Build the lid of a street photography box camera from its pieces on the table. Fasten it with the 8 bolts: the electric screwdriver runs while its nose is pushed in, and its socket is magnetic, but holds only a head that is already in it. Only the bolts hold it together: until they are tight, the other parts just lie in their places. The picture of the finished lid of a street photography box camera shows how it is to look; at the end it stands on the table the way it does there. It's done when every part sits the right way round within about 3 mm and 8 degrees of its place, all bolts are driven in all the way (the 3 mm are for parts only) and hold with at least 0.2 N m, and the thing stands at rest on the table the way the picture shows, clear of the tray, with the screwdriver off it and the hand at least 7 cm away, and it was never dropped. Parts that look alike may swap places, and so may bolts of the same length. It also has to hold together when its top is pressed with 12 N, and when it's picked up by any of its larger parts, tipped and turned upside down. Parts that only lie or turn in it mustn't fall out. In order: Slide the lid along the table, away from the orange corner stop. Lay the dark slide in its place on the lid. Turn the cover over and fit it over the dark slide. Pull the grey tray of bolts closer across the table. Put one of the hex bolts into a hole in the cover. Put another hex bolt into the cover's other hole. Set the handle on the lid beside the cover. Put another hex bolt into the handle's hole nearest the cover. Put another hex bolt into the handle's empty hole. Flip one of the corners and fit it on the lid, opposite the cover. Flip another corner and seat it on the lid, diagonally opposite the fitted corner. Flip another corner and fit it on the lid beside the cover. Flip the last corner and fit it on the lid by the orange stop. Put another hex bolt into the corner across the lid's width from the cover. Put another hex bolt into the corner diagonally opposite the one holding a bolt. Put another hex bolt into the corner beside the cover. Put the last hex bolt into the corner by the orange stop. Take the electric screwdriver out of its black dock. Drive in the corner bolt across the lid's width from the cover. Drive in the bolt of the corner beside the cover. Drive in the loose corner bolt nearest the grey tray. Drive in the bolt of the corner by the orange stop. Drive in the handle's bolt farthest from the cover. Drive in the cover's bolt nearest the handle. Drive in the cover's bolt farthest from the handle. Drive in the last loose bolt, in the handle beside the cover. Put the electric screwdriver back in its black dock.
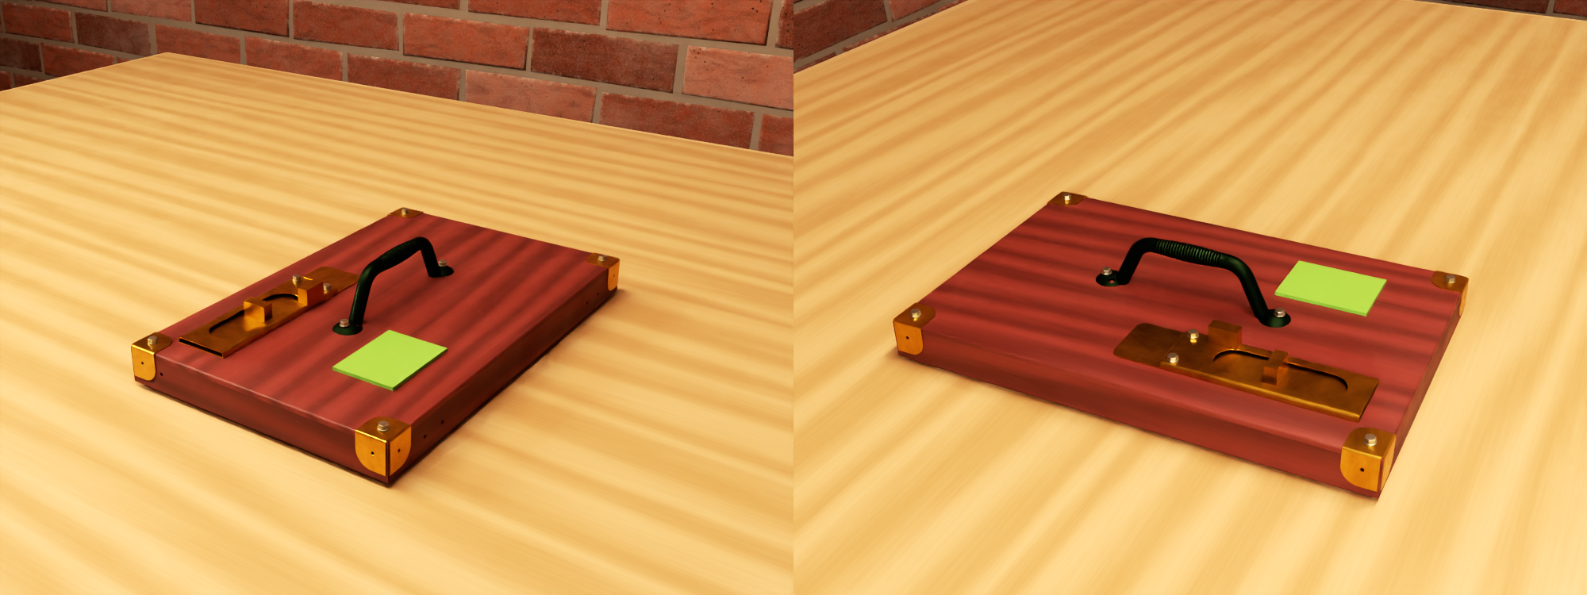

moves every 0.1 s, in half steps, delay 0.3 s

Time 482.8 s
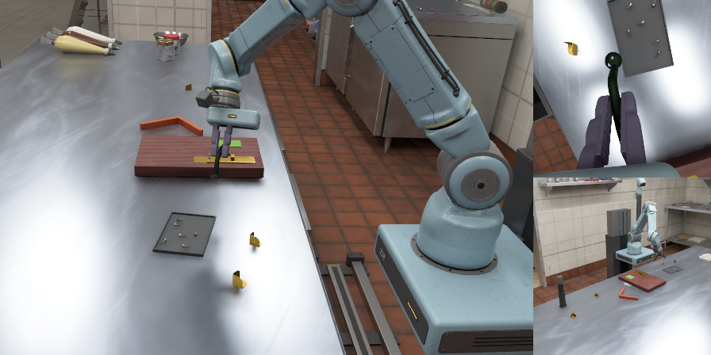C525 R484610511492586450402501517010e541520495

R485504578500538500500
R484506580500538500500
R481504577502538501500
R478504578502538501500
R474506574500538500500
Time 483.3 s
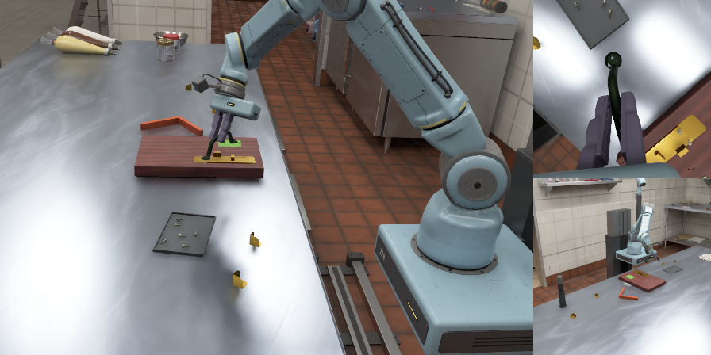C525 R481610533475586457414501551010e539523502

R472510573500538500500
R472512570502538501500
R473514568502538501500
R474518567502538501500
R472522563500538500500
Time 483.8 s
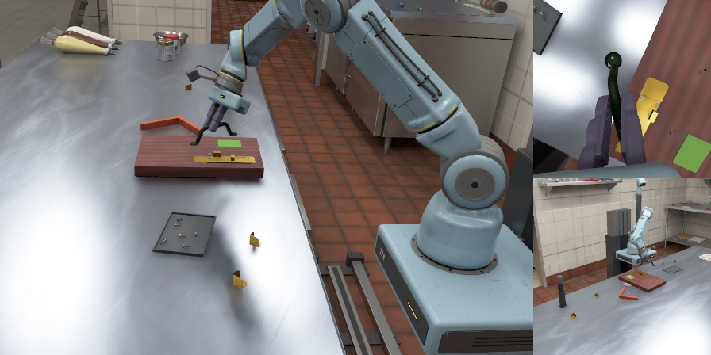C525 R474612554461586468438501579010e534530509

R473522555500538500500
R475526549502538501500
R481532536502534501500
R487536526500528500500
R493538512500516500500
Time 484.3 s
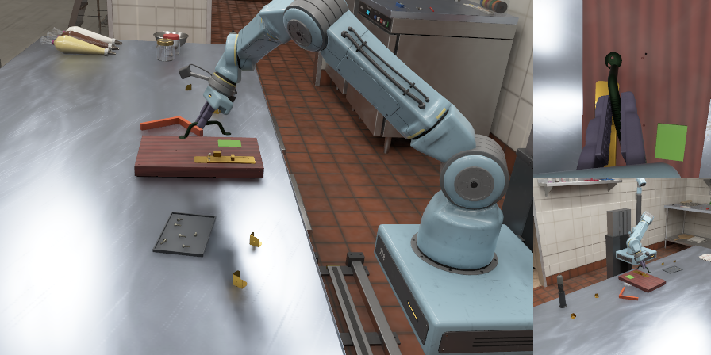C525 R467617572452587485470500595010e527540514

R499532502e485520496
R500518497
hold
R500500500
hold
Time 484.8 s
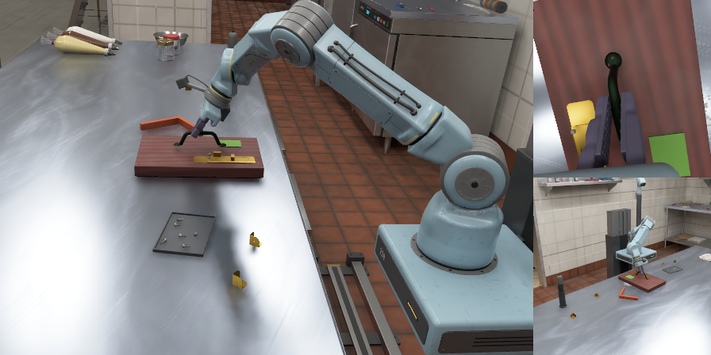C525 R464626578450586495490500600010e522548514

hold
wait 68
R501502498
R503506497500502503500
R502510494
R501510496500500503500
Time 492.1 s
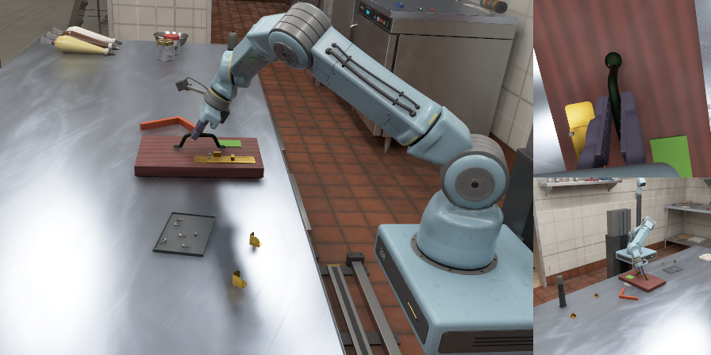C525 R464627577450586495490500600010e521548513

R500508500
hold
hold
hold
hold
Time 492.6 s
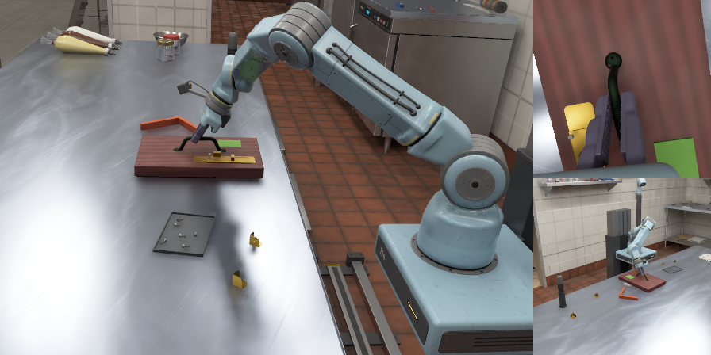C525 R464629577448585495491500600010e521548513

hold
hold
hold
hold
hold
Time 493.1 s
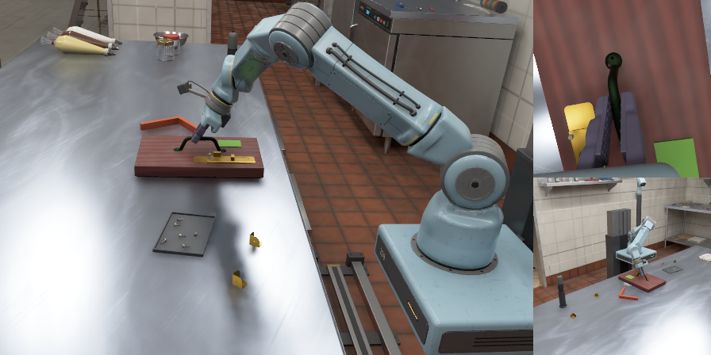C525 R464629577448585495491500600010e521548513

R500504500
hold
hold
hold
R500506500
hold
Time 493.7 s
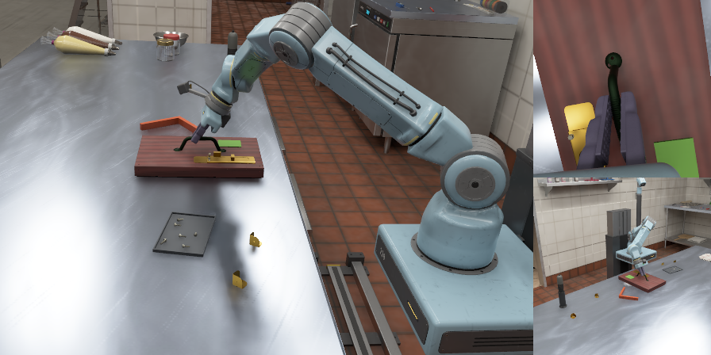C525 R464629577448585496491500600010e521548513

hold
R500504500
hold
hold
hold
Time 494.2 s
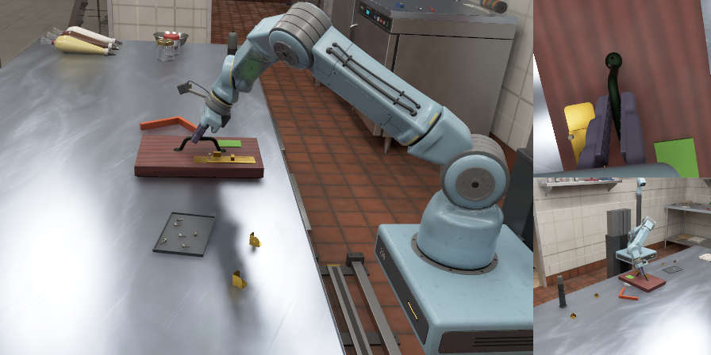C525 R464629577448585496491500600010e521548513

hold
hold
hold
Re513488519
hold
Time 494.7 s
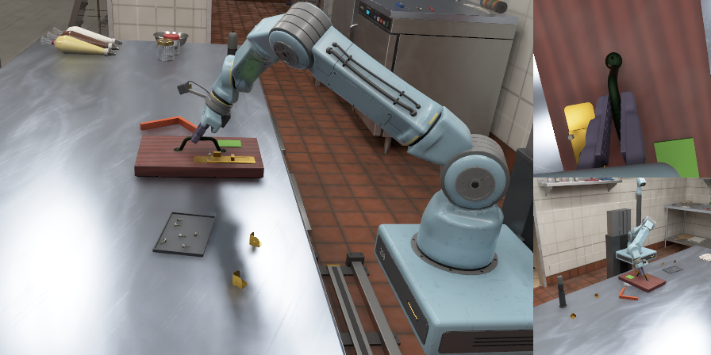C525 R464629577448585496491500600010e521548513

hold
R500504500
hold
hold
hold
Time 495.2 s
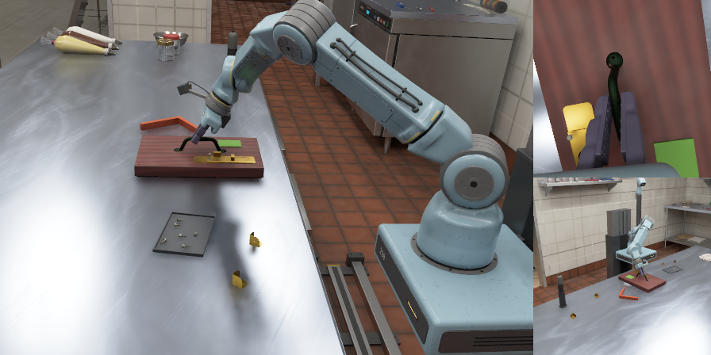C525 R464629577448585496491500600010e523546515

hold
hold
hold
hold
hold
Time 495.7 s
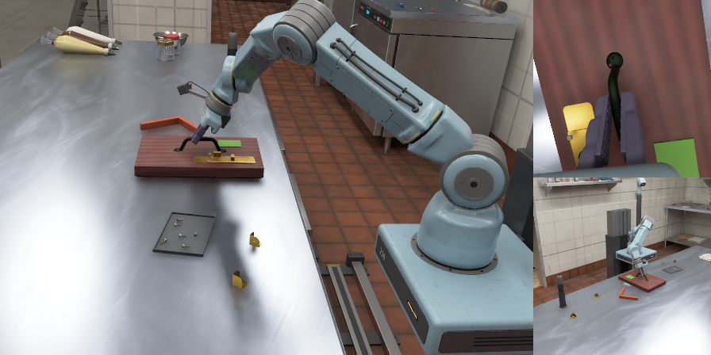C525 R464629577448585496491500600010e523546515

hold
hold
hold
hold
hold
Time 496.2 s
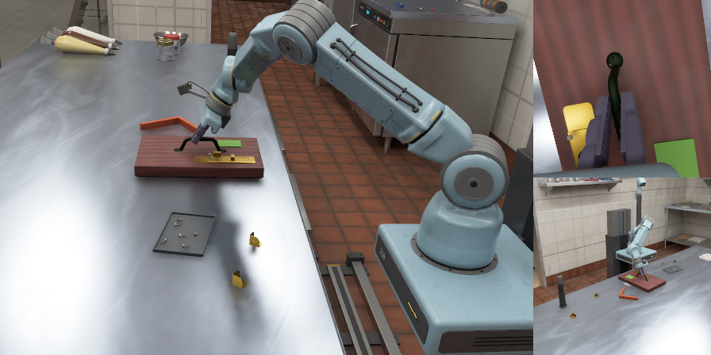C525 R464629577448585496491500600010e523546515

hold
hold
hold
hold
hold
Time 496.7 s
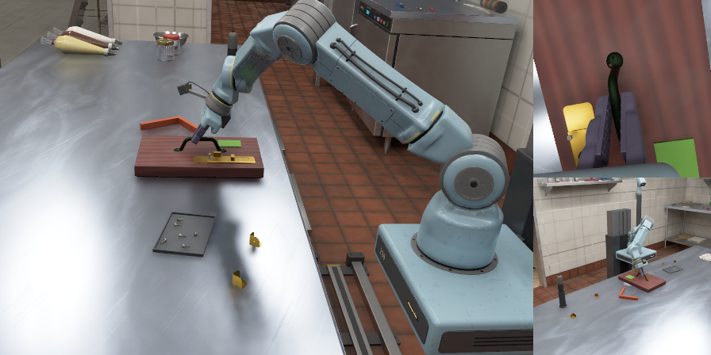C525 R464629577448585496491500600010e523546515

hold
hold
hold
hold
hold
hold
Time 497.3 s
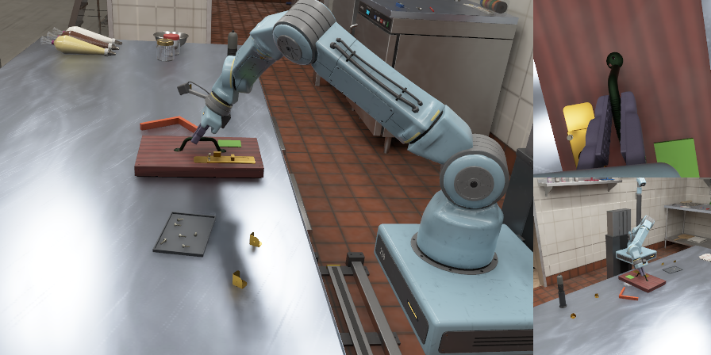C525 R464629577448585496491500600010e523546515

hold
hold
hold
hold
hold
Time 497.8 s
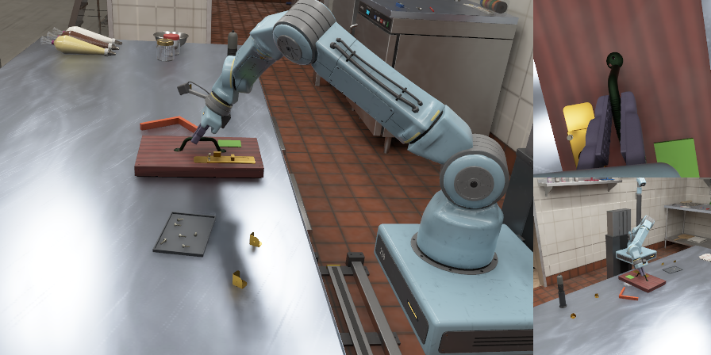C525 R464629577448585496491500600010e523546515

hold
hold
hold
hold
hold
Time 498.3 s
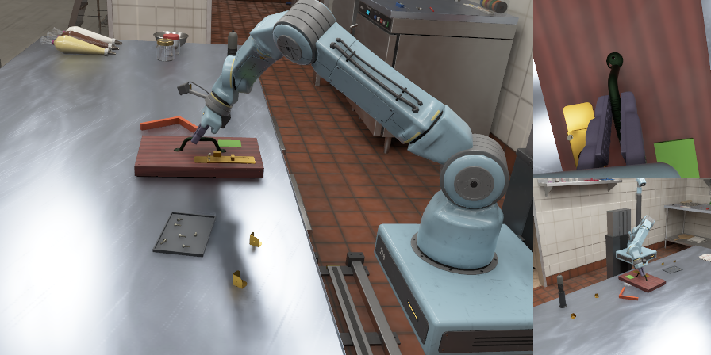C525 R464629577448585496491500600010e523546515

hold
hold
hold
hold
hold
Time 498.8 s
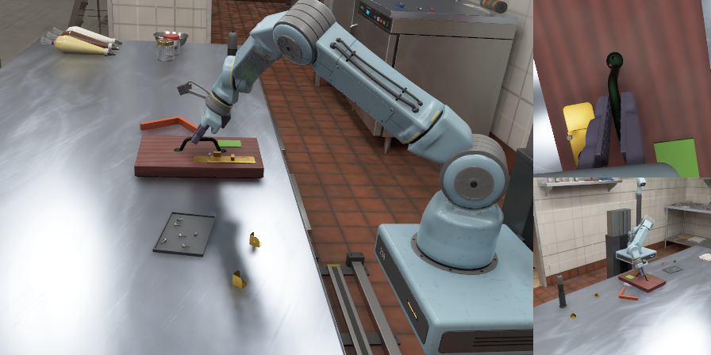C525 R464629577448585496491500600010e523546515

hold
hold
hold
hold
hold
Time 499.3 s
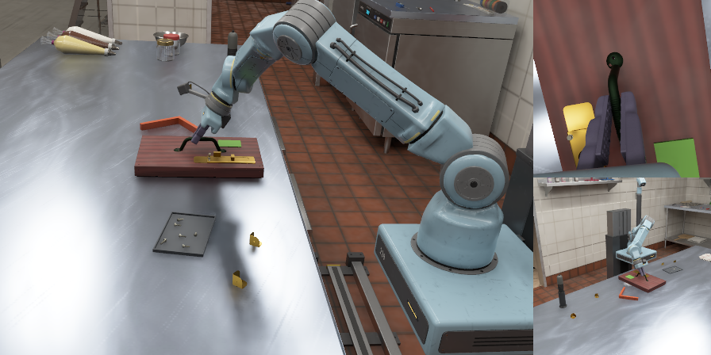C525 R464629577448585496491500600010e523546515

hold
hold
hold
hold
hold
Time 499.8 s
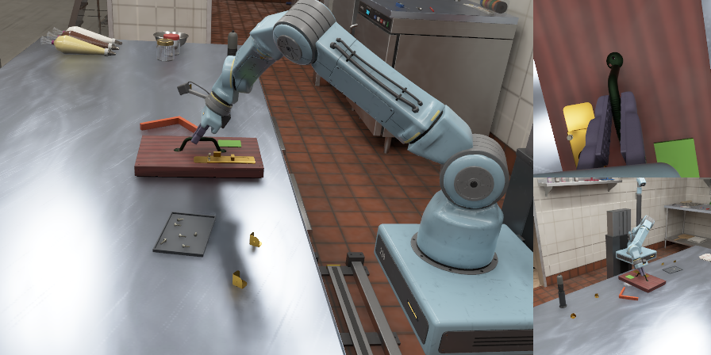C525 R464629577448585495491500600010e523546515

hold
hold
hold
hold
hold
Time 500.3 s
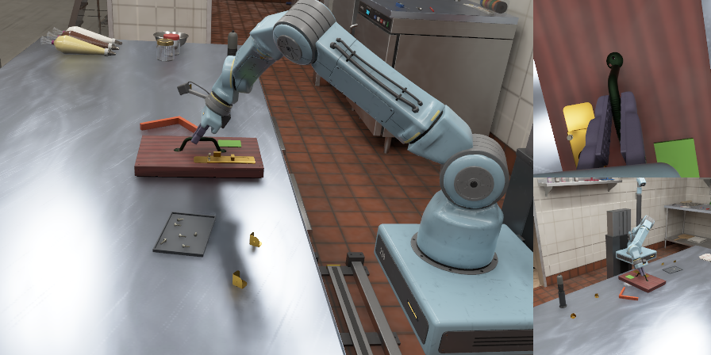C525 R464629577448585495491500600010e523546515

hold
hold
hold
hold
hold
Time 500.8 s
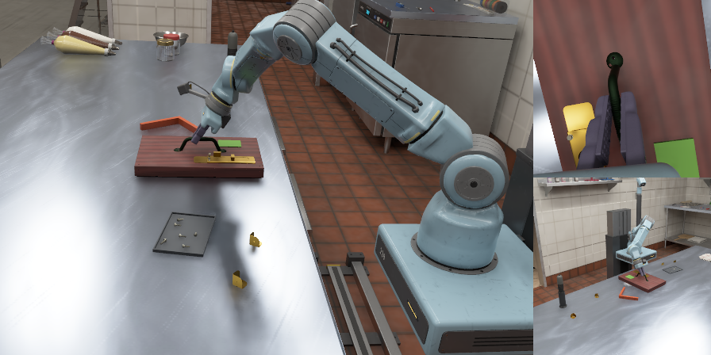C525 R464629577448585496491500600010e523546515

hold
hold
hold
hold
hold
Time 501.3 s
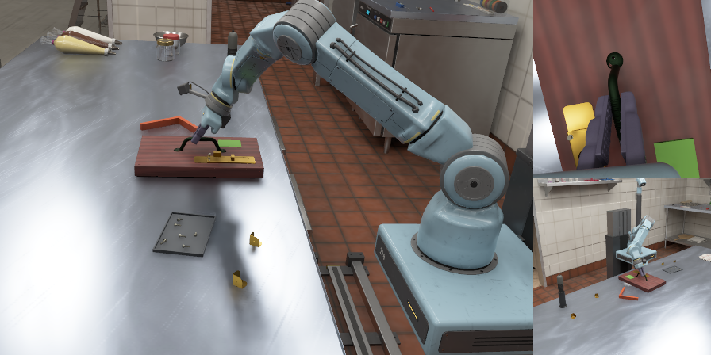C525 R464629577448585496491500600010e523546515

hold
hold
hold
hold
hold
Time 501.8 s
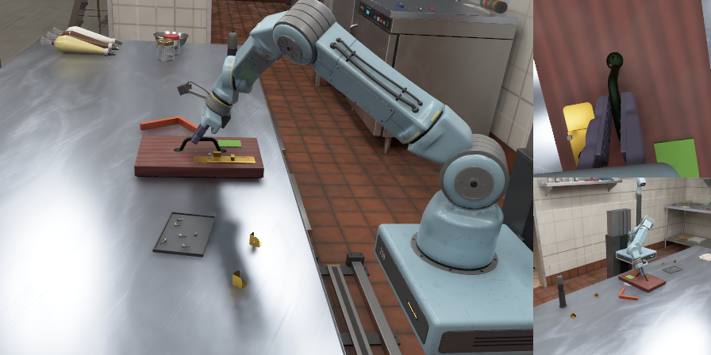C525 R464629577448585496491500600010e523546515

R500502500500500500515
R500502500500500500510
hold
hold
hold
R499498502
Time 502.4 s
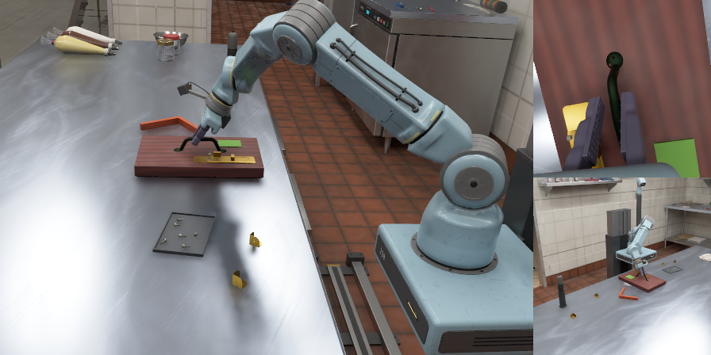C525 R465630577448585495491500600020e523546515

R499498504
hold
hold
hold
hold
